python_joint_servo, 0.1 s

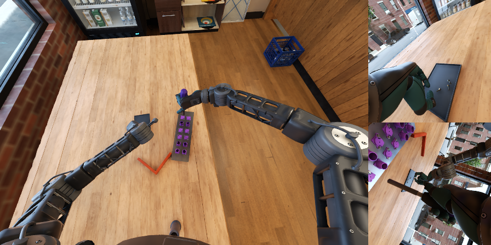R joints 83 26 -105 79 -5 35 -1, 591 90 195, 59 74 -32, -79 61 -5, 0, tips 66 95 79, 21 30 72, 5 27 64, -12 29 63. L joints 12 41 -40 116 0 -105 106, 450 291 20, 9 0 -100, -42 -91 -3, 3, tips 18 -34 107, 18 -60 108, 6 -43 74, -10 -40 66. Torso joints 328. Base. Head 7 66. Camera 219 7 710, 41 5 -91, 12 -99 0
right.servo_j([1.440, 0.454, -1.830, 1.370, -0.086, 0.606, -0.013])
right.gripper.move(0.000)
right.move_thumb(0.066, 0.095, 0.079)
right.move_index(0.021, 0.030, 0.072)
right.move_middle(0.005, 0.027, 0.064)
right.move_ring(-0.012, 0.029, 0.063)
left.servo_j([0.218, 0.711, -0.692, 2.025, 0.004, -1.828, 1.852])
left.gripper.move(0.003)
left.move_thumb(0.018, -0.034, 0.107)
left.move_index(0.018, -0.060, 0.108)
left.move_middle(0.006, -0.043, 0.074)
left.move_ring(-0.010, -0.040, 0.066)
torso.move(0.328)
base.move(0.000, 0.000, 0.000)
head.move(0.122, 1.144)

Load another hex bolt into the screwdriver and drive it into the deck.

right.servo_j([1.445, 0.453, -1.834, 1.370, -0.087, 0.606, -0.006])
right.move_thumb(0.064, 0.096, 0.079)
right.move_index(0.021, 0.030, 0.067)
right.move_middle(0.005, 0.030, 0.060)
right.move_ring(-0.012, 0.032, 0.058)
left.servo_j([0.219, 0.709, -0.693, 2.019, 0.003, -1.824, 1.851])
left.gripper.move(0.002)
left.move_middle(0.007, -0.043, 0.075)
